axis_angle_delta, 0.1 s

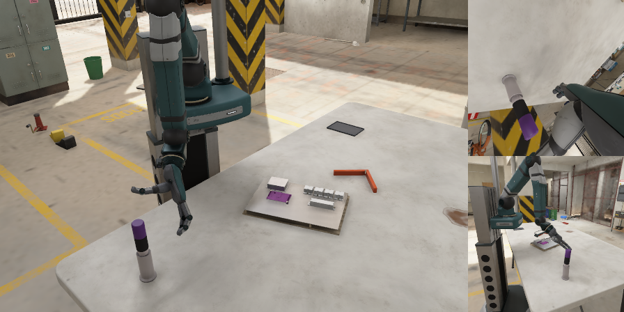R 451 -273 189, 39 -88 -29, 65 48 -59, 96, tips 15 -37 107, 21 130 107, 4 130 108. Base. Camera 1314 -433 815, -80 37 -48, 44 90 -4

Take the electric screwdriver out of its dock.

position: 0.9 -1.5 -1.5; rotation: -0.76 0.53 0.39 3.8; thumb: 0.0 0.0 0.0; index: 0.0 0.0 0.0; middle: 0.1 0.0 -0.1
base: 0.0 0.0 0.0
